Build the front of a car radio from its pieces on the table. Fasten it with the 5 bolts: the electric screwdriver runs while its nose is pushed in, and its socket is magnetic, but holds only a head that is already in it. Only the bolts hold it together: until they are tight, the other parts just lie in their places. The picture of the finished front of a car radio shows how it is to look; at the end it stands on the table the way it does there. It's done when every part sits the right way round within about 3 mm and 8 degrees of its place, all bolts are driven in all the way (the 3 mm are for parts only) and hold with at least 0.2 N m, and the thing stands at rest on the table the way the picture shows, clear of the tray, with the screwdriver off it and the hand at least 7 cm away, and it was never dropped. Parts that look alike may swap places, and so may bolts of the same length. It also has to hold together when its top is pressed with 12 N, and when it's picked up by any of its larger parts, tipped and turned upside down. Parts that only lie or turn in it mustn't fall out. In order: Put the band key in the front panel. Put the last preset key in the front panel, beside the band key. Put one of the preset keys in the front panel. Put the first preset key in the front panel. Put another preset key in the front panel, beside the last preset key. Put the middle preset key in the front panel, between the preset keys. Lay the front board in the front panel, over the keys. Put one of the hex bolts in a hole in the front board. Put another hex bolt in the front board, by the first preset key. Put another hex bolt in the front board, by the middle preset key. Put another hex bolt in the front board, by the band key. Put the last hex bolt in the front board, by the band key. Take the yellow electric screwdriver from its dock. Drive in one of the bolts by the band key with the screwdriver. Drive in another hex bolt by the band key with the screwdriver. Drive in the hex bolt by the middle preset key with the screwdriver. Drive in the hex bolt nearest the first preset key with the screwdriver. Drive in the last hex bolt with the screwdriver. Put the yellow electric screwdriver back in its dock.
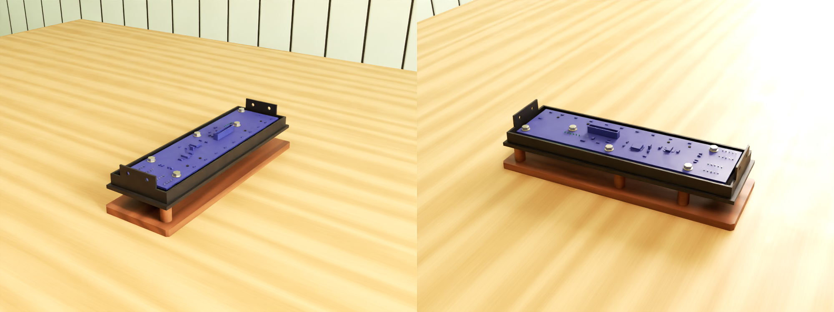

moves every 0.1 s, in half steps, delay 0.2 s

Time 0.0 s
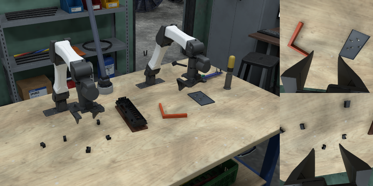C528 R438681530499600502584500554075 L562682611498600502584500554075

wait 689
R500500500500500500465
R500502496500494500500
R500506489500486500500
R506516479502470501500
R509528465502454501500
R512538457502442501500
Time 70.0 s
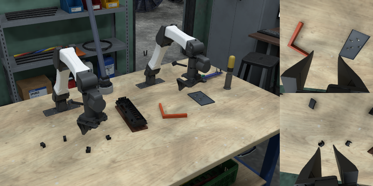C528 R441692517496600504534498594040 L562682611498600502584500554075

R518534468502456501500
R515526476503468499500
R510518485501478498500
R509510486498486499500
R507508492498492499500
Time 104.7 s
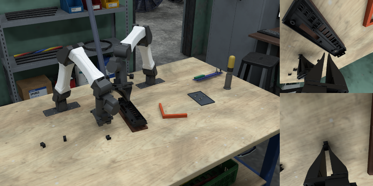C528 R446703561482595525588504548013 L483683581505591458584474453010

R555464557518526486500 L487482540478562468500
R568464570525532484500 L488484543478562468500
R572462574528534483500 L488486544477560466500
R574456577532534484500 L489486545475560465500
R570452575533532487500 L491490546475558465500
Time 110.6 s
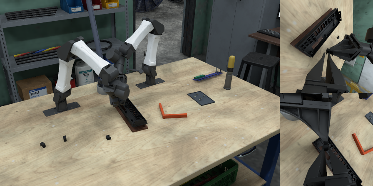C528 R475681593520573565597477495013 L476681600486565425474425439010

R501496503
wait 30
L500504500501500498490
hold
hold
hold
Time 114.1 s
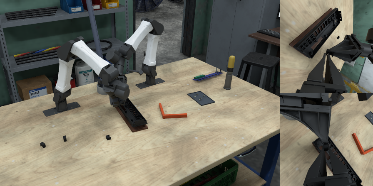C528 R475682593520573565597477496013 L475681600486565425474425440000

R501496503501500498515
hold
hold
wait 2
R499488497
R495480490501500496512
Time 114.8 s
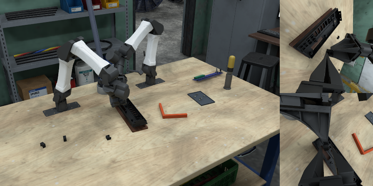C528 R475682593520573565597477496028 L476681600486565425474425440000

R490476477498492489500 L501506496503494503500
R484476462493484480500 L504508491507486509500
R481490454486474469500 L508506484510474519500
R480510452478464462500 L514504475514460526500
R479526447475458459500 L516504470515448533500
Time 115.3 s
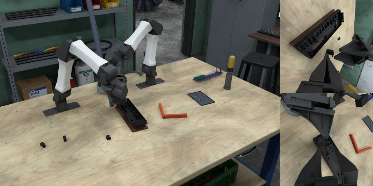C528 R472677586523573564593465507040 L477683598489567427484426434000

R478532445474454456500 L516506468516442536500
R478534440471452457500 L519508471516440536500
R478534438469450456500 L519510471516438536500
R482534435469452458500 L519510473514438535500
R480538433469450458500 L519510473514436535500
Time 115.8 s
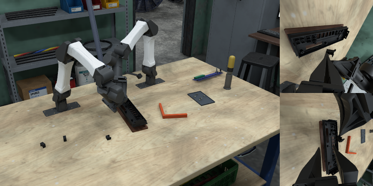C528 R468684575527578557568443545040 L480684592501574433533437430000

R481538431467450462500 L518510475511436534500
R484538428467448464500 L516510474510436531500
R488534425467448464500 L516510474510436530500
R488532423466448466500 L517510472508434529500
R488530423465448468500 L519512473507432528500
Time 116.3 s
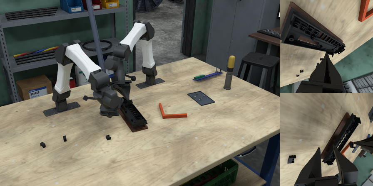C528 R463692558532582548520445581040 L485686585511583445581460456000

R491528422463448469500 L519512471507432528500
R494522425466450472500 L521512472505432526500
R495518430469454475500 L522512470506432524500
R494514442475462482500 L519514473505440521500
R495510457481472488500 L517518478503450516500
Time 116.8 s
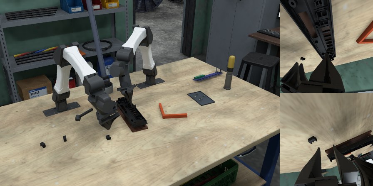C528 R461698540536586537469473591040 L489689578520589458598483509000

R498506471488482493500 L511518487503466510500
R498504482493490495500 L508518490502478505500
R500502489497494497500 L504514495
L503512499499494502500
L501508498
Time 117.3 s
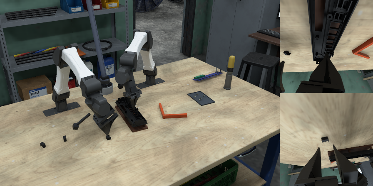C528 R460700532536587534451487586040 L492693574523592467591491540000

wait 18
L503504499
L503506499502500501500
L500510500
L500514500502500501500
L503518499
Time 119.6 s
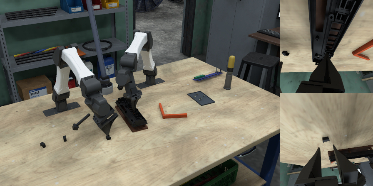C528 R461700532536587534450488586040 L492694574523592467591492541000

L500518500
L499514502502500501500
L496508505
L490504505
L490504505
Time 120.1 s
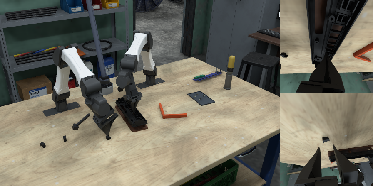C528 R461700532536587534450488586040 L492696574522592468591492540000

L488504504502500501500
L496508500504500506500
L501512498507500511500
L501512498508502514500
L501510498507502515500
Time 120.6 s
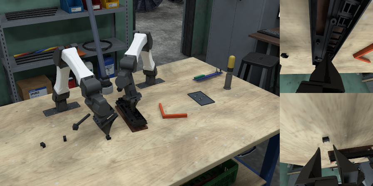C528 R461700532536587534450488586040 L491697574522592469591493541000

L501508496509500516500
L501508496507500515500
L501506496
L500504496500500504500
hold
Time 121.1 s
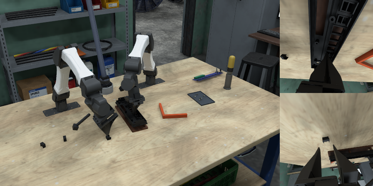C528 R461700532536587534450488586040 L492699574510596474591501541000

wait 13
L500504496499500502514
L500504496499500502508
hold
L501506498
L501504498
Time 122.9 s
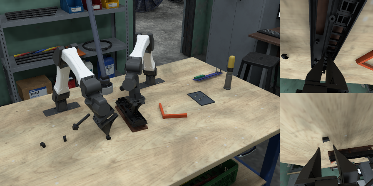C528 R461700532536587534450488586040 L492698574509596475591502541006

L499498497
L499490497502500501500
L501472496
L501460498
L501462498
L500472500
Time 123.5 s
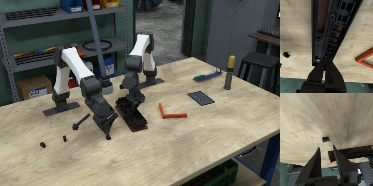C528 R461700532536587534450488586040 L492695573509596475591502541006

hold
L500494500
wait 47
R498504499
R499510502
R500518504
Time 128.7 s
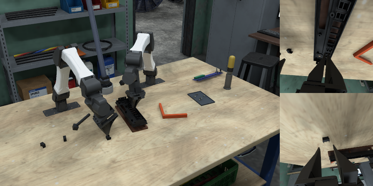C528 R461700532536587533450488586040 L492690573509596475591502541006

R499526504
R501532503
R503538503
R502536505
R502526507
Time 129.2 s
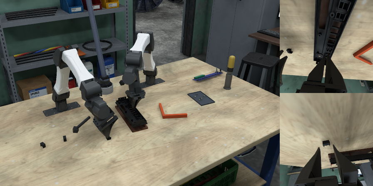C528 R461706532537587533450488586040 L492690573509596475591502541006

R502516505
R501510503
hold
hold
hold
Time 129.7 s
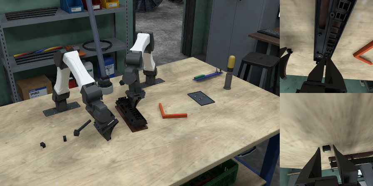C528 R461709533537587533450489586040 L492690573509596475591502541006

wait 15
R501506503500500500478
hold
R499504504
hold
R499498504 L502498501500500504504
R499490502 L506498500502498511500
R506482502499500502500 L510494502504494523500
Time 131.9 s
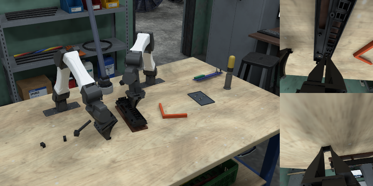C528 R461709533537587533450489586021 L492690573509596475591502541006

R514474497492498499500 L516486502505492538500
R528474489481496495500 L523474500505488549500
R546480485469492492500 L529462498502486556500
R564488483461492490500 L531452497498486561500
R577492484456492488500 L537440499493486564500
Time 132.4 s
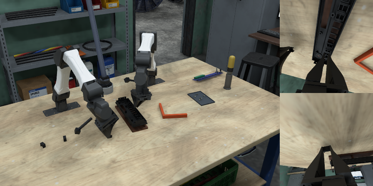C528 R464705532537589527448496586021 L496688573483596479584526548010

R581492488454494485500 L542432501490486560500
R584486493453496482500 L549424501488486560500
R581480501456498479500 L549424501485488556500
R580478509460498476500 L547426505483488551500
R579474517463500473500 L538436506485490539500
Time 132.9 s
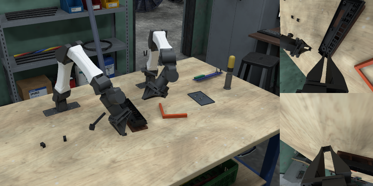C528 R483704528548588495446534577021 L506673573440574469553565553010

R576468524466502472500 L530452505488494525500
R571460533467502468500 L522468504492496516500
R564456539470504467500 L512476502494498511500
R555452546473504464500 L506484502495498507500
R550448553476504461500
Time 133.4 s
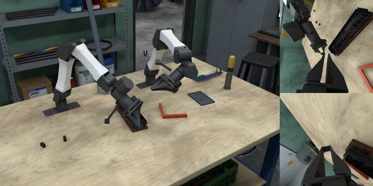C528 R501698533565571473456564563021 L514662573426554460532581550010

R539444560479506460500
R529444564483506459500
R518448567488506459500
R511452566490506458500
R503456565493506461500
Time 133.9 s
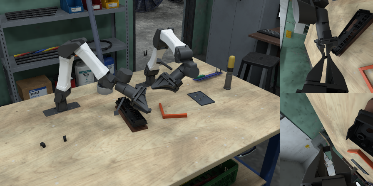C528 R512685548583538458486586550021 L515661574425551458529582549010

R499462559496504464500
R492470548499504470500
R491478535500502477500
R493488525501502485500
R494494515501502492500
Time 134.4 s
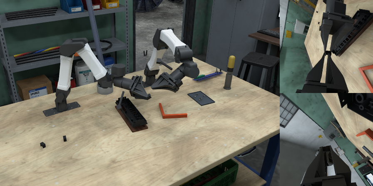C528 R513676562588511454514587547021 L515661574425551458529582549010

R496496509500502496500
hold
hold
hold
hold
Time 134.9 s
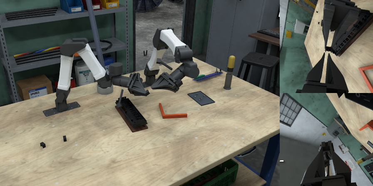C528 R512675565588506454519586547021 L515661574425551458529582549010

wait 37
L498498499
L493502497499502504500
L489504496
L481508493498502506500
L478514492500504506500
L477514493500504506500
L483510494500504504500
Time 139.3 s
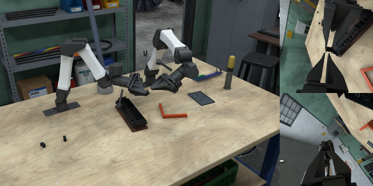C528 R512675565588506454519586547021 L512662572423549459528584548010

L489508496
hold
hold
L496502499
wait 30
L496502499499500502490
hold
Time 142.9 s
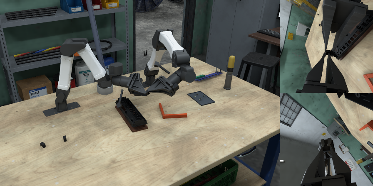C528 R512675565588506453519586547021 L510664571421547460527584547010

hold
hold
R500500500499500497515
hold
hold
R501500503500498500500
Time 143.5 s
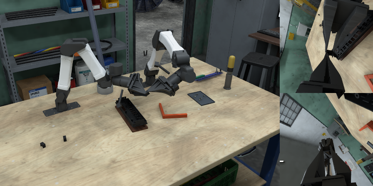C528 R512675564588506453519586547023 L509664571421546460526584547000

R497500503
R486502508
R472506500504504501504
R465514491515510501500
R463524473528516500500
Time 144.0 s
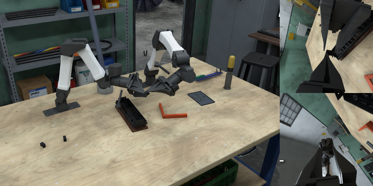C528 R509676565588507453519586548040 L509664571421546460526584547000

R465536452540524500500
R462546430551534500500 L493506502503502497500
R459546421554540499500 L487514501507504492500
R455542421555544495500 L475528503510504485500
R447534426552546492500 L457546505515508471500
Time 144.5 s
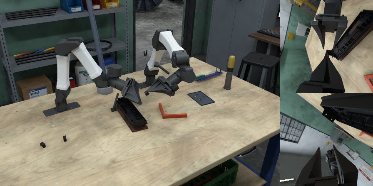C528 R501684554578523441530569566040 L509664572421548461527583548000

R442528433550548491500 L445560511522512459500
R438522438548550490500 L442566519525514450500
R436516442545552487500 L448566525526514443500
R434510449542554486500 L454562532522516442500
R431510457540554485500 L461554535518518441500
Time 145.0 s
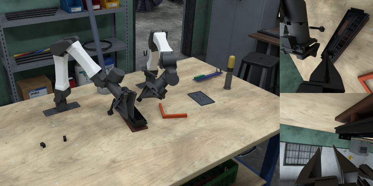C528 R487693537552547429562536570040 L497677574438575477555562556000

R429510462537556486500 L468546535513518438500
R425510467537558488500 L473538532509518437500
R423512473535560487500 L478530530505518440500
R420512479532562489500 L484524526503518446500
R416514485529562492500 L488520521502516456500
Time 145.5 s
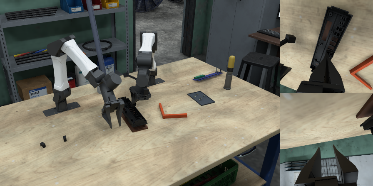C528 R467697527520569430594507534040 L488689583487599494586515549000

R416514490526562493500 L492516516499512468500
R417512494526564495500 L495514509499506480500
R417510499523566496500 L496514505500504489500
R420506502520566497500
R421504505518566498500 L499508502
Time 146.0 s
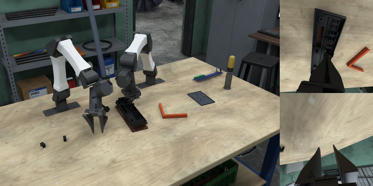C528 R446700525488582444598501480040 L486693587511599493591493541000

R423500505515566499500
R420496508515568501500
R420490513514568503500
R424488514511566506500
R430486516508560507500 L500504500
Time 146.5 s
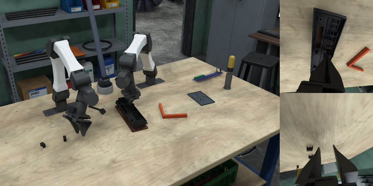C528 R429700527464587467575506434040 L486693587511599493591492540000

R441488514506550507500
R455488511504538506500
R470492506502524505500
R482496504501516503500
R489498500501510503500
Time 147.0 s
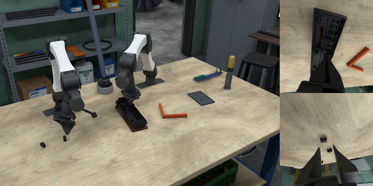C528 R414697530450586491540514409040 L486693587511599493591492541000

hold
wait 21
L500506500
L502510501
L502514501
L499518502
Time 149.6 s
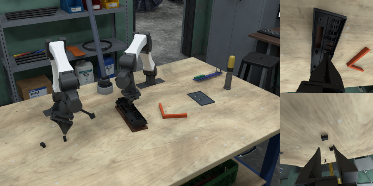C528 R412696531449586494535515407040 L486693586511599493591493541000

L500516500500500500500
L504514500
L498510499
L493504502
L492498503498500499500
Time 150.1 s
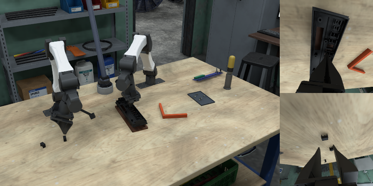C528 R412696531449586494535515407040 L486697587511599493591493541000

L488498504
L490500505
L497506501502500507500
L500510500504500512500
L500510500507502515500
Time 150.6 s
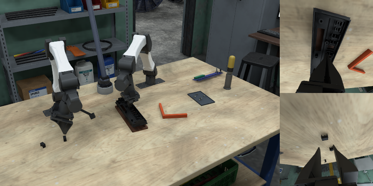C528 R412696531449586494535515407040 L485697587512599492591492541000

L500508500507500515500
L501508498509500516500
L503508499508500514500
L501506498
hold
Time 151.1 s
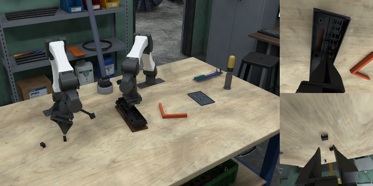C528 R412696531449586494535515407040 L486699587502600497591500540000

L501504498501500503500
hold
hold
hold
hold
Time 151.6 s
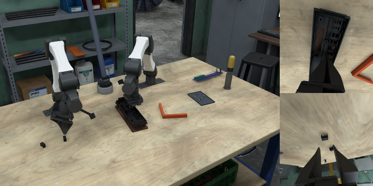C528 R412696531449586494535515407040 L486699586498600498591503540000

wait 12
L500504500502500501514
L500504500502500501508
hold
L501500498
L501494498
L501482498
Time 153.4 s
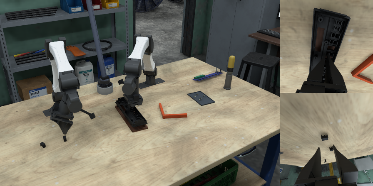C528 R412696531449586494535515407040 L486699586497600499591503541006

L500470500
L500466500
L503470499
L502480501
hold
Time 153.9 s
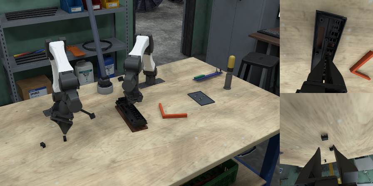C528 R412696531449586494535515407040 L487693586497600499591503541006

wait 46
R498502499
R498506499
R497512501501500498500
R496522505501502496500
R498530506
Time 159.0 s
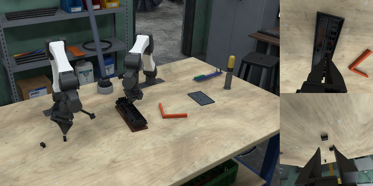C528 R412697531449586494535514407040 L487691586498600499591503541006

R498534506501502496500
R499536504502502494500
R499530502
R499522502
R499514502503500499500
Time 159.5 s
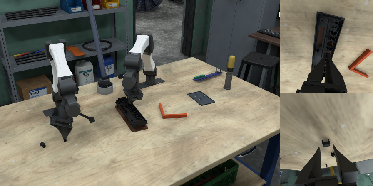C528 R412704531452588496534514407040 L487691586498600499591503541006

hold
hold
hold
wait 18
R499504502500500500478
hold
